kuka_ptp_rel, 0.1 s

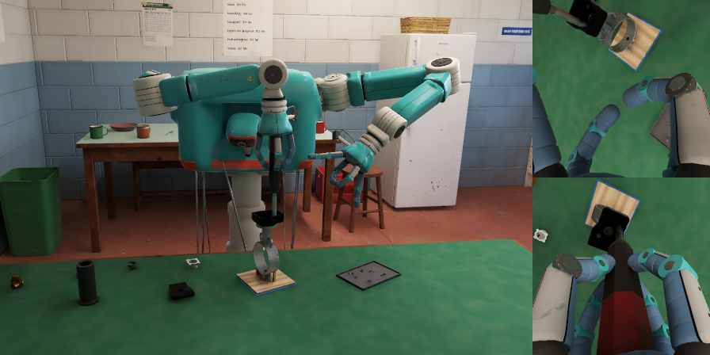R joints 94 16 -62 81 90 -99 80, 415 52 311, 1 4 -100, 100 7 1, 21, tips 0 -16 123, 17 0 123, 0 18 123, -18 0 122. L joints 78 89 -91 131 -62 28 -137, 367 207 243, 16 -68 -71, -99 -16 -6, 9, tips 0 11 111, 96 0 108, 0 -11 111, -90 0 114. Torso joints 475. Base. Camera 1522 -62 587, -96 8 -27, 8 100 1

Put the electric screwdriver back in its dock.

R: PTP_REL {A1 0.13, A2 0.08, A3 0.13, A4 0.02, A5 0.14, A6 -0.15, A7 0.02}
R: GRIP(6.3)
L: GRIP(9.3)
